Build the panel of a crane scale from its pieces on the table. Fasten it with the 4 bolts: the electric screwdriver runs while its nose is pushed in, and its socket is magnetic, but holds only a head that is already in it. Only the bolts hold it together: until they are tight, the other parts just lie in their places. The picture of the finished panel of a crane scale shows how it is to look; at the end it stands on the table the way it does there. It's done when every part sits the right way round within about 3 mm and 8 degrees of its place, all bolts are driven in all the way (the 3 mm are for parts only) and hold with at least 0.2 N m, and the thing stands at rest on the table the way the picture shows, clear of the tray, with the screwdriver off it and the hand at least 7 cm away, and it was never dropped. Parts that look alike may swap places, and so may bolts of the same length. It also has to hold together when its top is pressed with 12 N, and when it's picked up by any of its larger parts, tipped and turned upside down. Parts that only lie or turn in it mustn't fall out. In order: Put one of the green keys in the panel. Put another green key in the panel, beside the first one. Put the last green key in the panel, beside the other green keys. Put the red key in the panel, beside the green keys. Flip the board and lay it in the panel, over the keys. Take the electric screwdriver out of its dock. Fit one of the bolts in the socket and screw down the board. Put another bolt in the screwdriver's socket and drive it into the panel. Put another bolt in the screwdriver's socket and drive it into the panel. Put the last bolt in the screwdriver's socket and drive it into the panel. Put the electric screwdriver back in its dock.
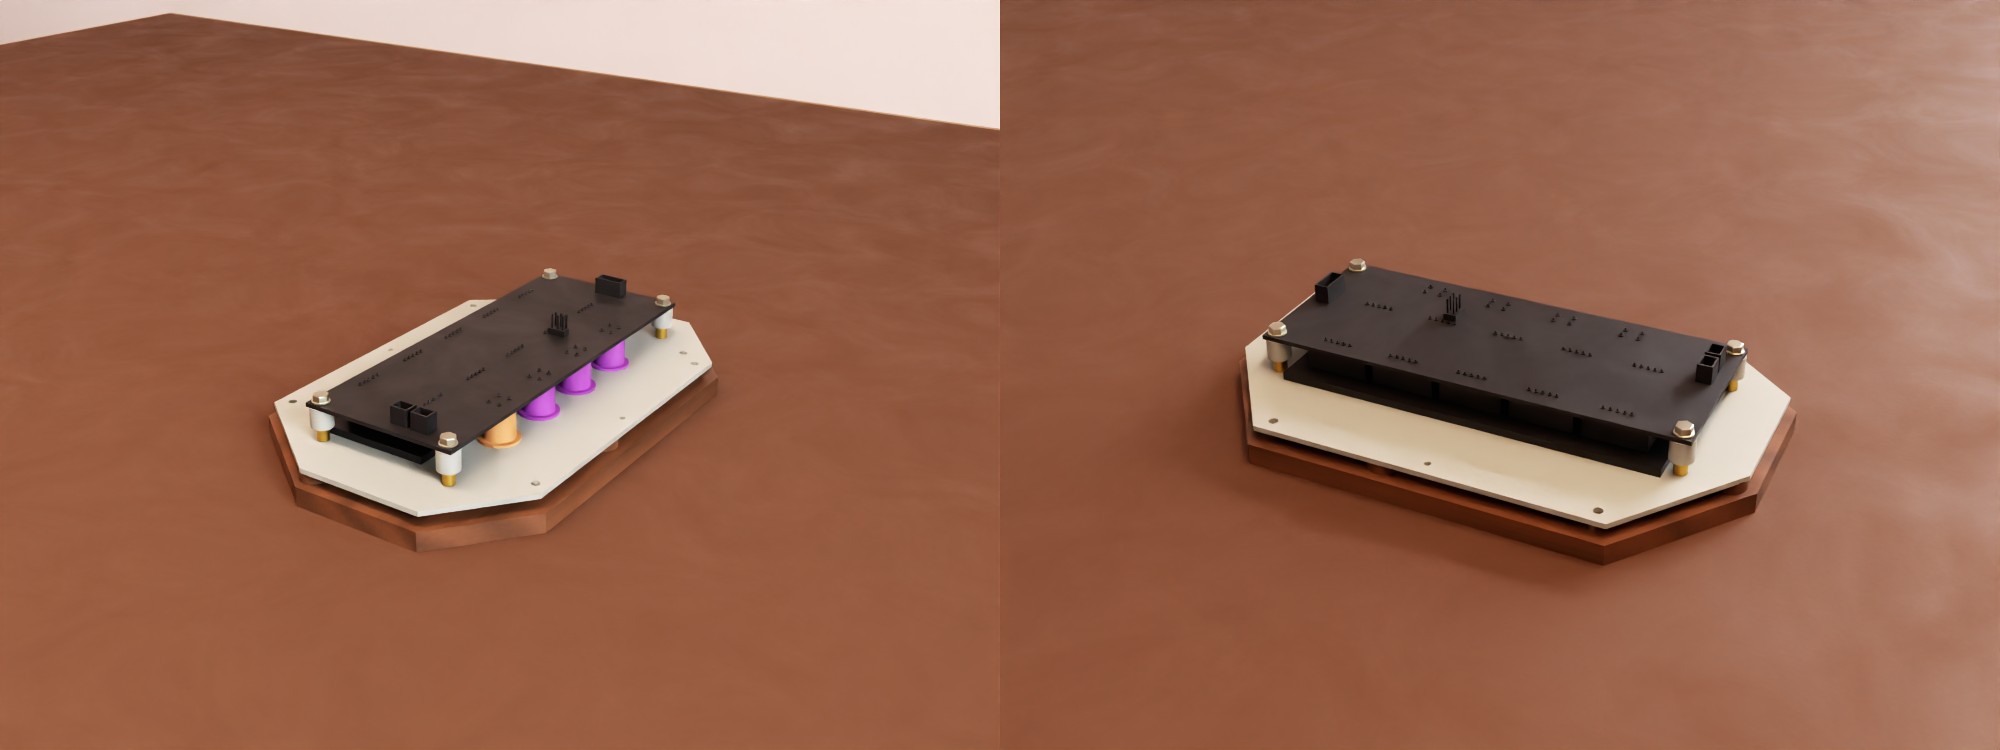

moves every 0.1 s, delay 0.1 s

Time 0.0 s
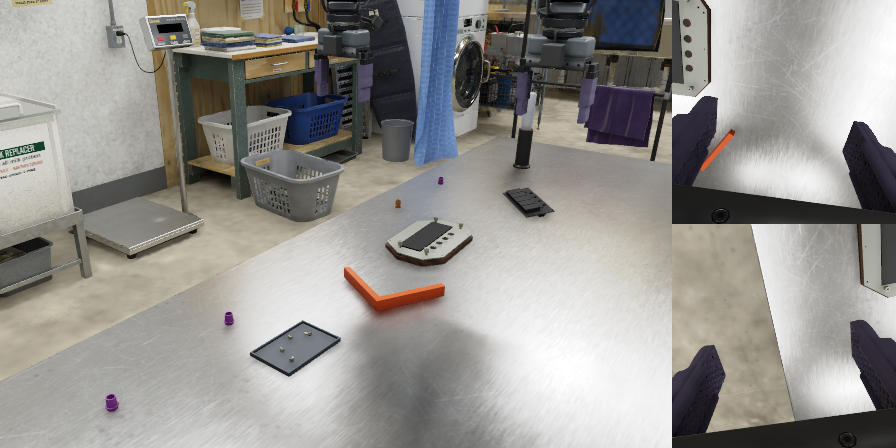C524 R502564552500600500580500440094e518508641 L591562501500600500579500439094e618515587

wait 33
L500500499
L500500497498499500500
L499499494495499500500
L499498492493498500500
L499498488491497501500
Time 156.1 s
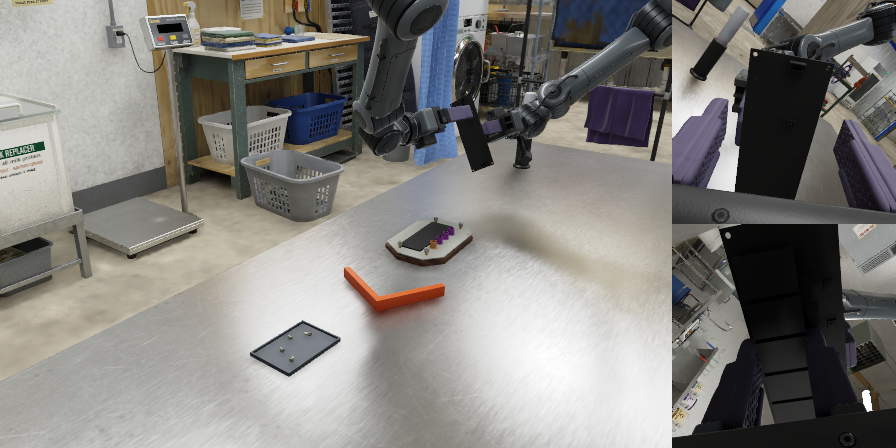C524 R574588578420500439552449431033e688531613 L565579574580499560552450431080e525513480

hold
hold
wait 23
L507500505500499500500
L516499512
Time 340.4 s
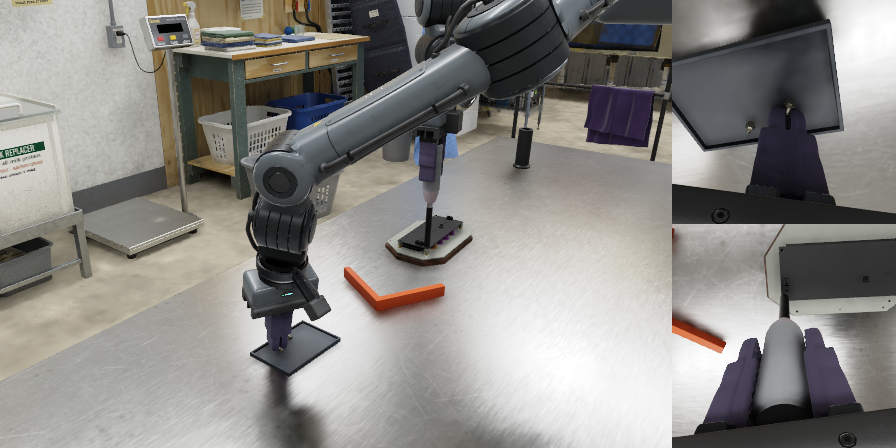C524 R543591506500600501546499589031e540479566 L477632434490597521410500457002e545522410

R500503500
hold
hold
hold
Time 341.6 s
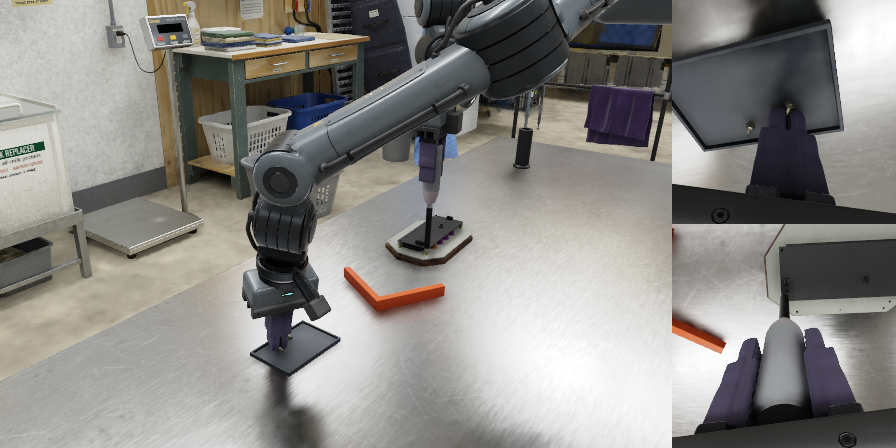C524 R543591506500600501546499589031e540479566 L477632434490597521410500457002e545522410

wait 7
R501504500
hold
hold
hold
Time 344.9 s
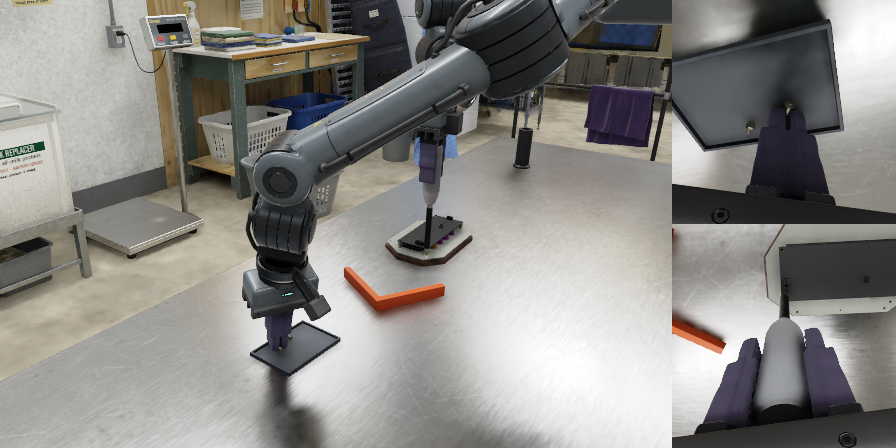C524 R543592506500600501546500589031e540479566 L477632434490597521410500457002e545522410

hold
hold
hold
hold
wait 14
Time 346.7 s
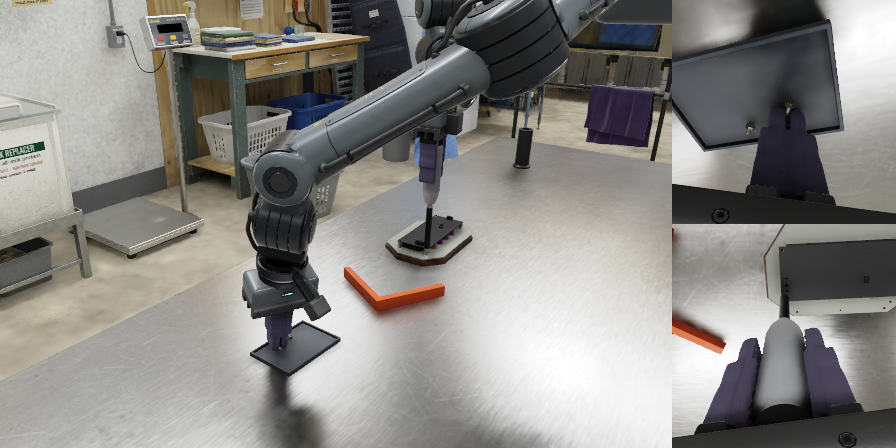C524 R543592506500600501546500589031e540479566 L477632434490597521410500457002e545522410

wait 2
R500503500 L501499500
R500501501 L501492500501503501500
R501498502498500501500 L501483501501507502500
R501499505495500501500 L500479504500515504500
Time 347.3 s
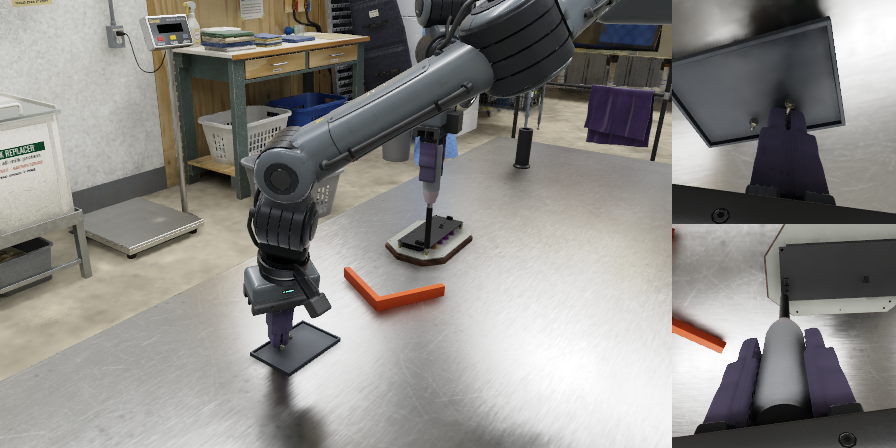C524 R543591507499600499545502589031e540479568 L478627434490597523406498465002e546520407

R501501508493500501500 L501480510500524507500
R501501510491501501500 L503485515501528508500
R501502511491501502500 L505490516501529509500
R501502510491500502500 L505492519500530510500
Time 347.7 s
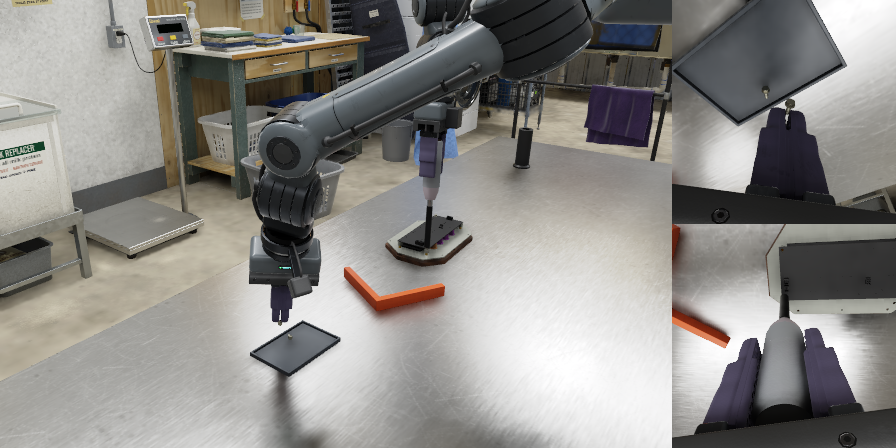C524 R543591512497599485546515588031e540479581 L479621441488595528401486507002e548515402

R501502510491500502500 L506494519500529510500
R501502511490500502500 L505496522500529511500
R501503511490500502500 L506497522500529511500
R501504511491500501500 L506498523500529512500e498494499
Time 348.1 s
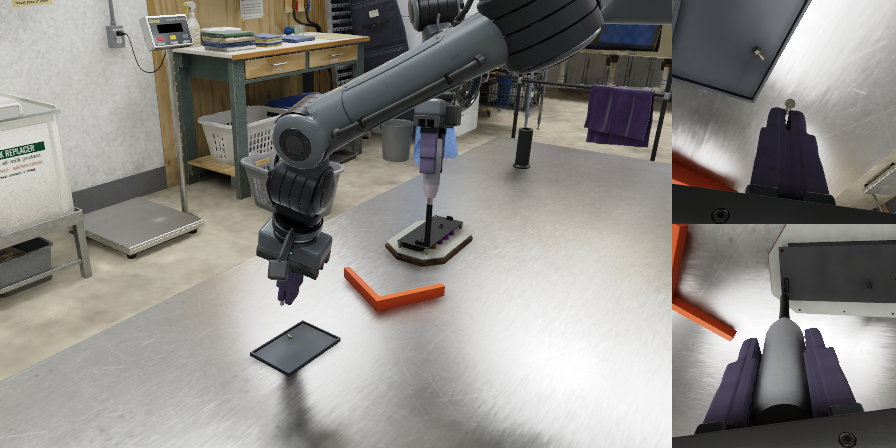C524 R544592517495595470545529584031e542482597 L482619451486593533418470549002e548513401

R501503509492500501500 L506499524500528512500
R501501507495500501500 L507499525499528512500
R501498504497500501500 L508500526499528513500
R500494502 L506501526499528514500
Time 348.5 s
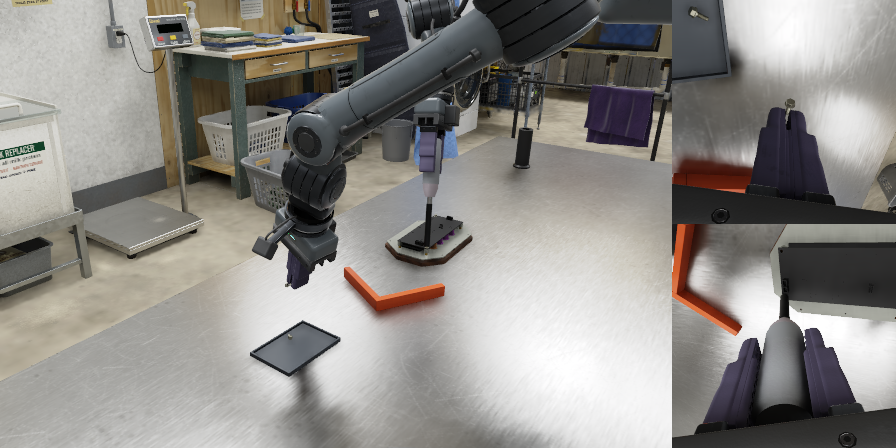C524 R544592519494593464545535582031e545485606 L485619462484591538453459578002e547512401

R500489501e500490501 L506501527499528514500
R498482502500500499500 L506500528499528514500
R494475502499499498500 L506501529499527514500
R481474506499499496500 L507502529498527515500
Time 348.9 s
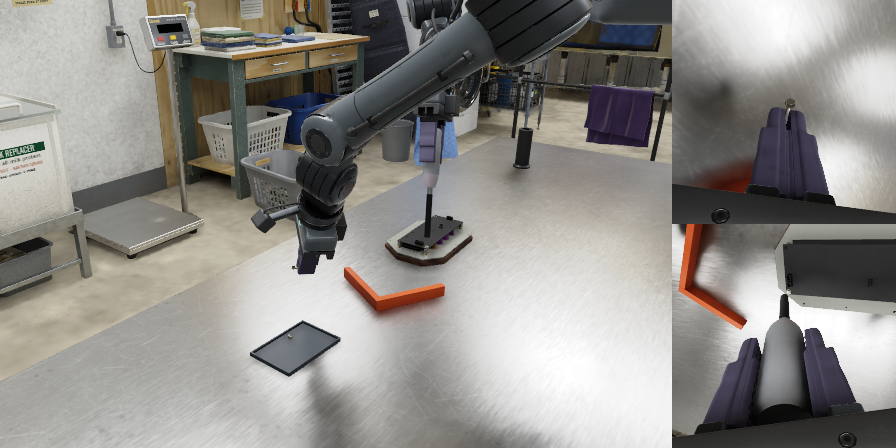C524 R543585520495593463545535582031e546479608 L487619473482589543493455589002e545512404

R467478510499499494500 L508502530498527515500
R458486514499499494500e503488505 L507502530498527516500
R454494516499499495500 L506503531498527516500
R454501516499499495500 L508503533498526516500
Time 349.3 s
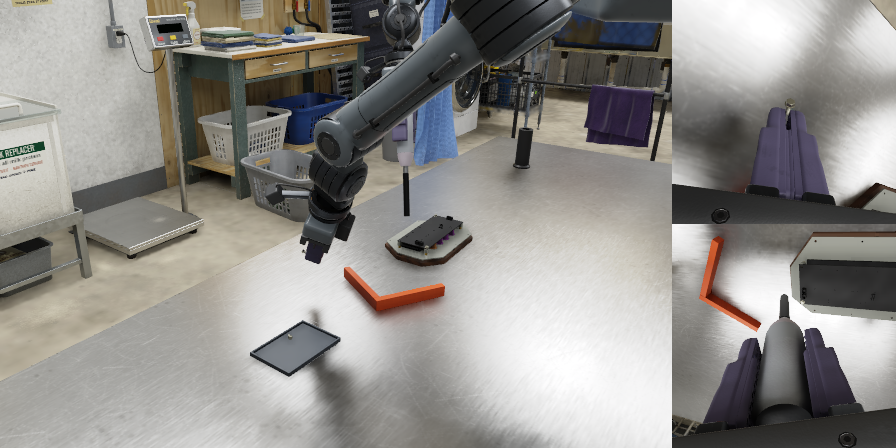C524 R524579526506592462547532583031e547474611 L490621489481585548546464581002e542513409

R455504516499499495500 L510503534498526517500
R454503515499500496500 L510502535498525517500
R453503515499500497500 L509502536498525517500
R455502515499499497500 L509501536498524517500e488502519
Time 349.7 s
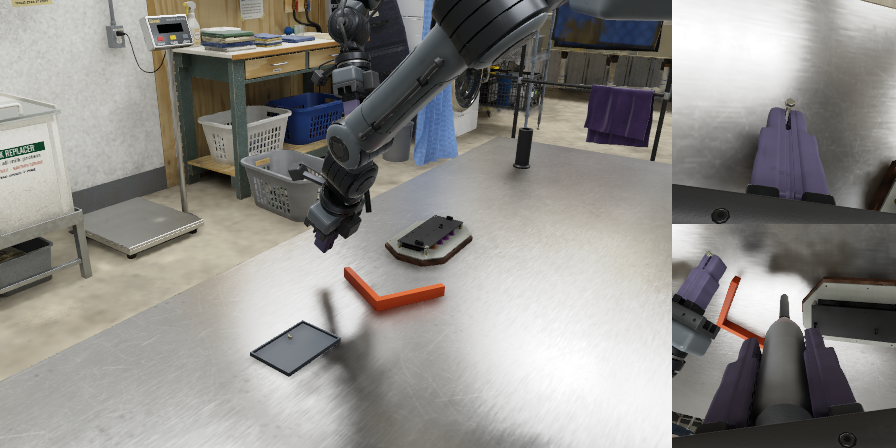C524 R506580532512591460548530583031e545477605 L494622503479582553577481561002e538515417

R458500515499499497500e492504475 L510500534498521516500
R466498511500500498500 L509499528498516512500e492501517
R474497508 L506499522498511508500
R488500505500500499500 L505500512499506504500
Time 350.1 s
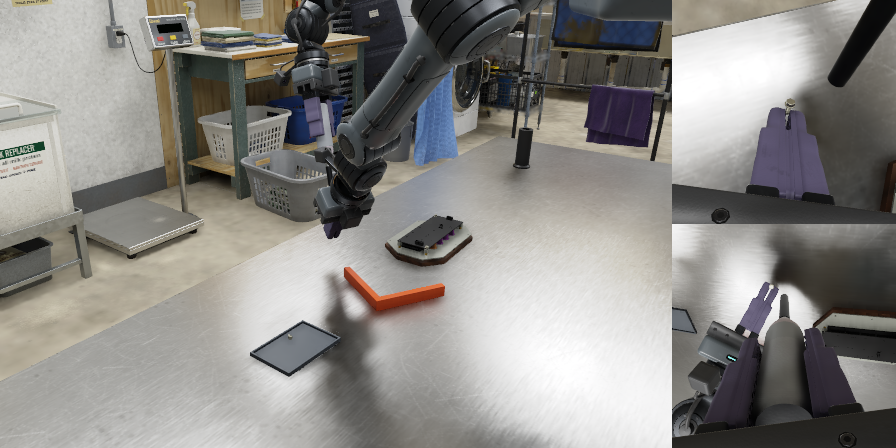C524 R491581537515590460548528583031e542480596 L497622515477580555592499539002e534515424

R495497502 L502497504500502502500
hold
hold
hold
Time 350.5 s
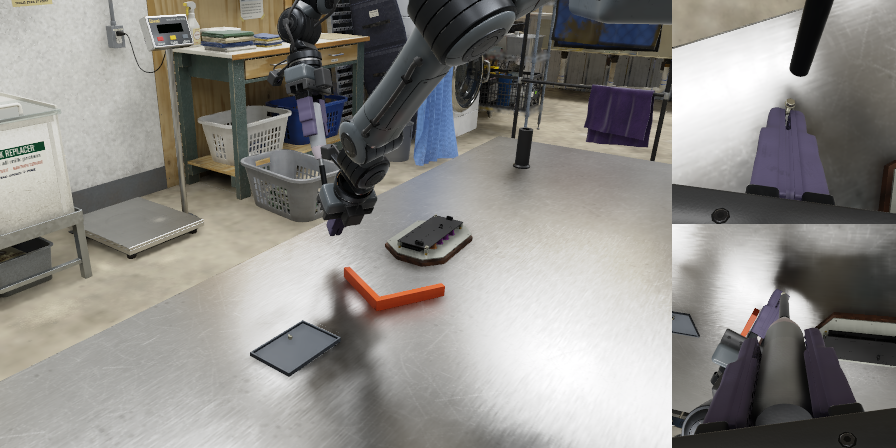C524 R490580537516590460548528583031e542480595 L498621516477580556593500537002e534515424

R500499500
hold
L499500500500501500500
hold
L500500501500500500500
hold
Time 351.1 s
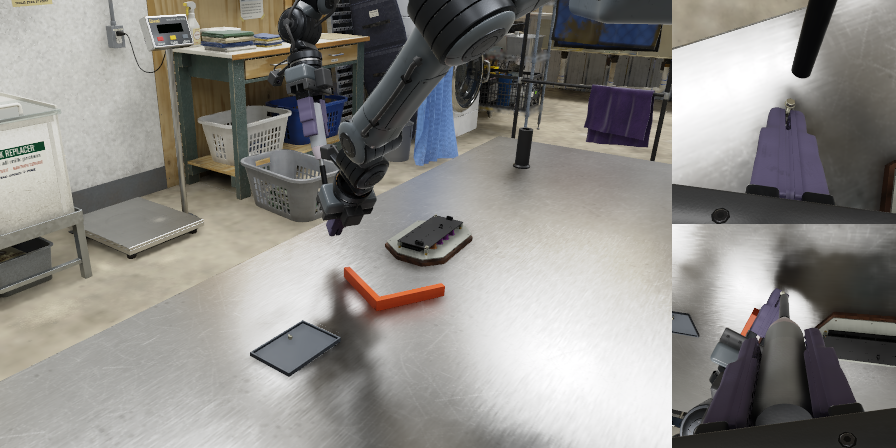C524 R490580537516590460548528583031e542480595 L498621516477580556593500537002e534515425

hold
hold
hold
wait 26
L499498501
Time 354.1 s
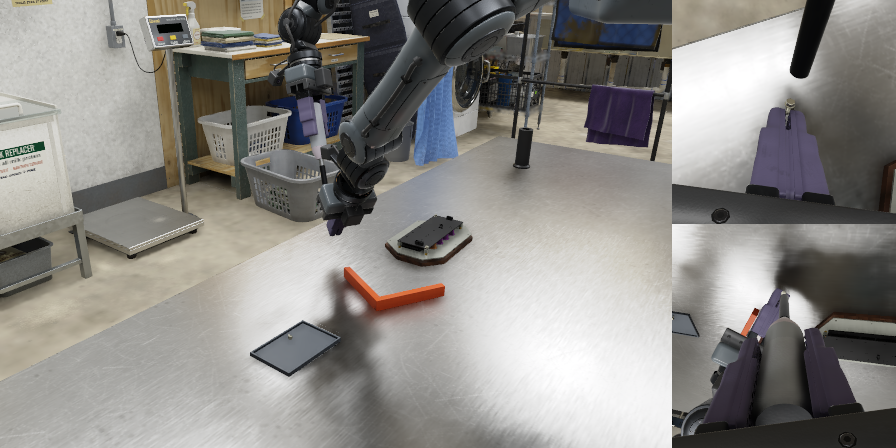C524 R490580537516590460548528583031e542480595 L498621517477580556593500537002e534515425

L498493504
L497489506
L498490506
L499493504
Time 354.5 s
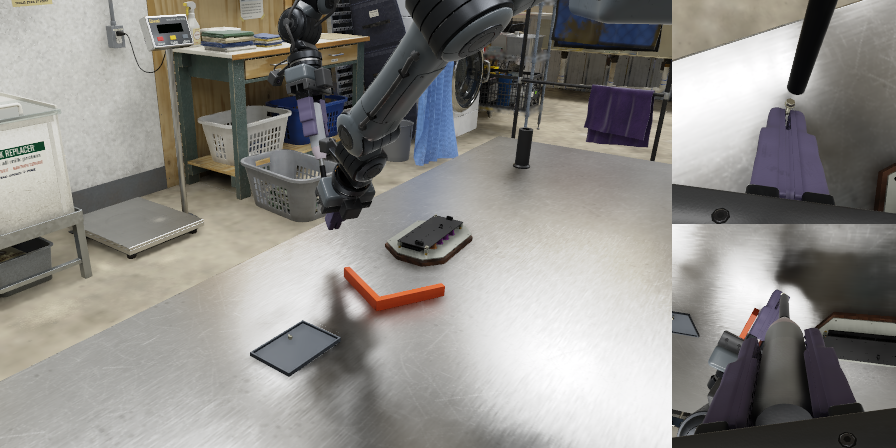C524 R490580537516590460548528583031e542480595 L497618519477580556593500537002e533513425

L499495502
hold
L499499500
hold
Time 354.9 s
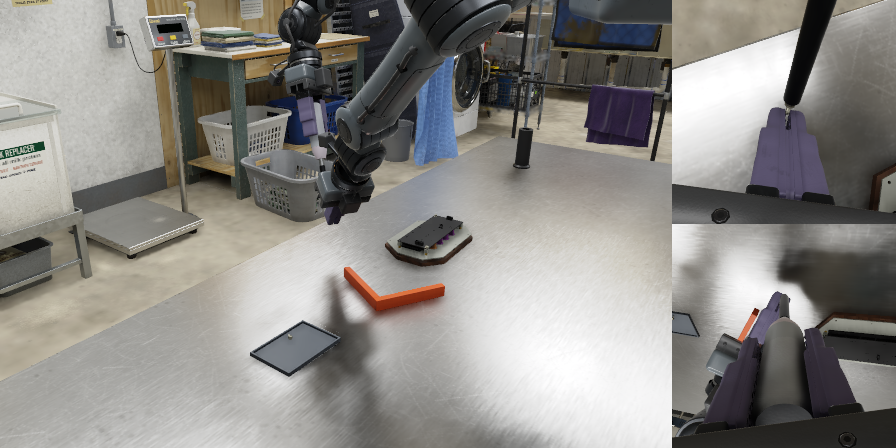C524 R490580537516590460548528583031e542480595 L497616519477580556593500537002e533512425

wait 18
L500499501
hold
L500498501
R500499500500503498500 L500498501
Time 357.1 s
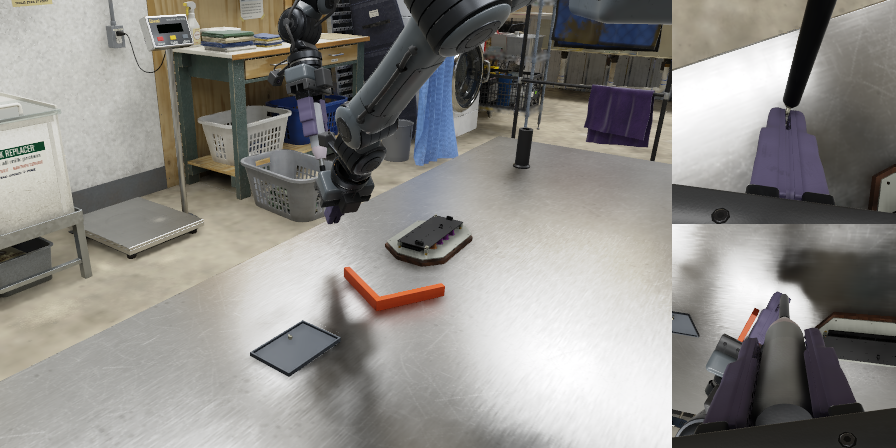C524 R490580537516590460548528583031e542480595 L497616519477580556593500537002e533512425

R500499500501509496500
R500499500503514494500 L499499501
R500499500503516493500
R500500500502516492500 L499500501
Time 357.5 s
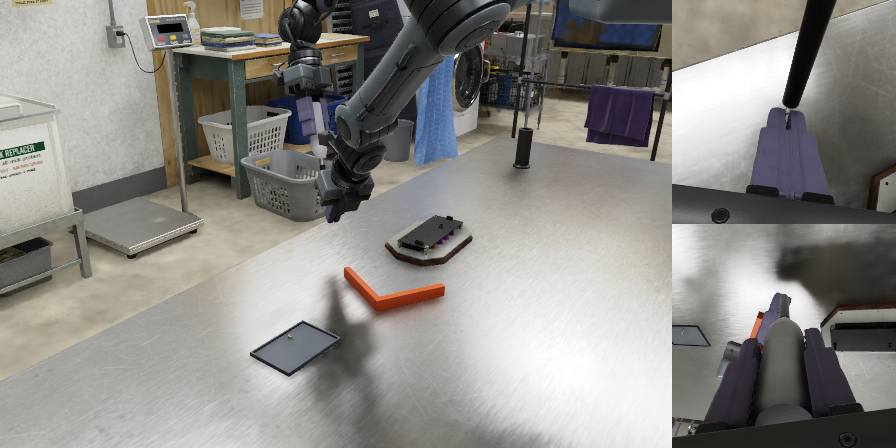C524 R490580537516590460567520571031e542481596 L497616520477580556593500537002e532512425

R500500500502516492500 L499500501
R501499499502516492500
R501499499502516492500 L499499499
R501499499502516492500e501502502 L500499499
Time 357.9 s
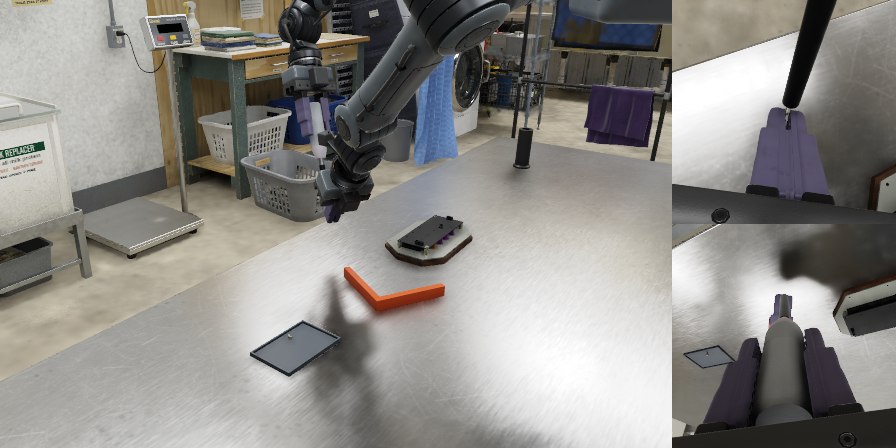C524 R490580537516590460583510555031e542483596 L497616519478580556593500537002e532512425

R501500500502516492500 Le500500499
R501499500502516492500 L501499501
R500498500502516493500
R501501500502516492500 L501501501
